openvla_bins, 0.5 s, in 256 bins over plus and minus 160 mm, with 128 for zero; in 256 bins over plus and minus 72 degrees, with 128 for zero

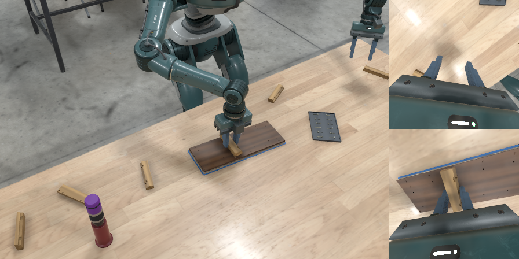R 120 40 1264, -1 72 70, 90 -30 32, 27. L 634 -282 1459, -7 90 42, -95 -19 25, 56. Base. Camera 949, 1 -72 -70

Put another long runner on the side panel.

128 128 128 128 128 128 0 196 119 170 152 66 84 130 128 128 128
